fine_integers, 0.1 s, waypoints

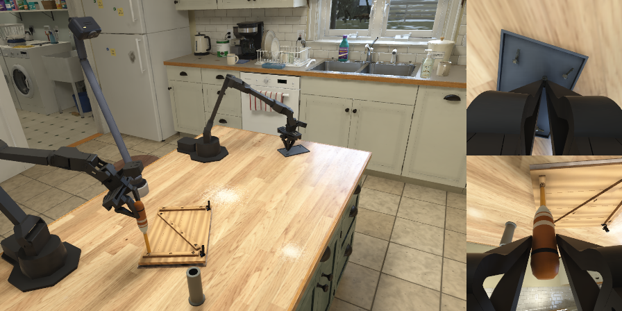R 352 -295 202, 45 27 -85, -51 86 0, 31. L 434 685 15, 0 0 -100, -90 43 0, 2. Camera 1051 -849 784, -48 76 -44, 86 51 -5
35209,-29510,20220,-6846,25055,2000,3095,43396,68455,1499,16720,-26573,37,230

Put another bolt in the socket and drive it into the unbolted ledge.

35207,-29526,21712,-6842,25096,1992,2657,43467,68354,1549,16637,-26563,92,102
